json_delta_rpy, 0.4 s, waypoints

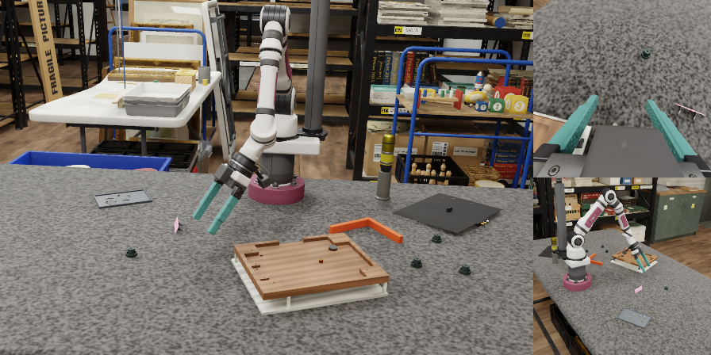R 410 -152 82, 30 -51 -81, -86 -51 0, 80. Camera 1596 27 608, -94 -3 -33, -5 100 4

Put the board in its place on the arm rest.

{"arm": {"position": {"x": -14.7, "y": -14.2, "z": 2.6}, "rotation": {"roll": 10.3, "pitch": 2.8, "yaw": -1.0}}}
